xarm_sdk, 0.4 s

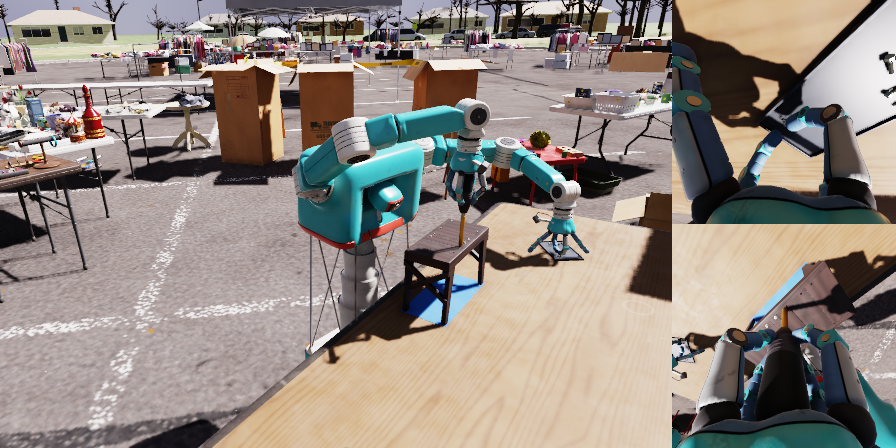R 485 -123 323, 0 1 -100, -98 -17 0, 28, tips 0 -21 122, 20 0 123, 0 21 122, -20 0 122. L 569 377 15, 10 -10 -99, -67 73 -14, 11, tips 0 12 111, 96 0 108, 0 -12 111, -92 0 112. Base. Camera 1070 -1144 722, -67 64 -38, 70 71 -2
right.set_servo_cartesian([485.2, -123.0, 322.6, -179.9, 0.4, -80.0])
right.set_gripper_position(187)
right.move_thumb(0.0, -20.6, 122.4)
right.move_index(20.4, 0.0, 122.6)
right.move_middle(0.0, 20.5, 122.1)
right.move_ring(-20.2, 0.0, 122.2)
left.set_servo_cartesian([569.3, 377.4, 14.6, -172.0, 0.1, -137.1])
left.set_gripper_position(72)
left.move_thumb(0.0, 11.9, 111.4)
left.move_index(95.9, 0.0, 108.3)
left.move_middle(0.0, -12.2, 111.1)
left.move_ring(-92.3, 0.0, 112.0)
base.move(0.0, 0.0, 0.0)

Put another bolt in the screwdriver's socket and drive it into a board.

right.set_servo_cartesian([485.4, -123.4, 315.8, -180.3, 0.3, -79.9])
right.set_gripper_position(84)
right.move_thumb(1.0, 1.5, 110.3)
right.move_index(-12.5, 0.0, 100.7)
right.move_middle(3.0, -12.3, 100.4)
right.move_ring(10.8, 0.0, 102.3)
left.set_servo_cartesian([570.2, 376.6, 4.9, -172.0, 0.0, -136.6])
left.set_gripper_position(73)
left.move_thumb(0.0, 12.0, 111.4)
left.move_index(95.9, 0.0, 108.9)
left.move_middle(0.0, -12.3, 111.1)
left.move_ring(-96.2, 0.0, 108.1)
